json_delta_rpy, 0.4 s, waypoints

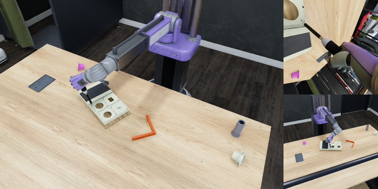R 766 -217 194, -56 -74 -38, 80 -35 -49, 0, tips 36 65 102, 19 31 73, 5 29 74, -8 26 70, -18 29 64. Base. Camera 1429 524 1021, -63 -33 -71, -47 88 1

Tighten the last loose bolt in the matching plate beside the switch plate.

{"arm": {"position": {"x": 2.0, "y": -3.2, "z": -3.0}, "rotation": {"roll": 0.2, "pitch": -1.5, "yaw": 0.0}, "thumb": {"thumb_x": -1.5, "thumb_y": 3.5, "thumb_z": -2.4}, "index": {"index_x": 0.9, "index_y": 0.4, "index_z": -16.5}, "middle": {"middle_x": 0.0, "middle_y": -0.1, "middle_z": -0.1}, "ring": {"ring_x": -0.3, "ring_y": -0.1, "ring_z": -1.2}, "little": {"little_x": 2.9, "little_y": 1.2, "little_z": -2.2}}}
